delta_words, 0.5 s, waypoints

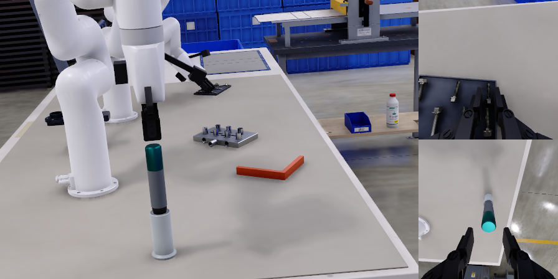R -130 323 1149, 0 100 0, 12 0 -99, 50. L -51 554 2454, 66 66 -35, -37 -12 -92, 20. Camera 588, -2 30 95, 100 7 0

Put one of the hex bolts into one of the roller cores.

R right 0 L right 0 tipaway 0 close 20
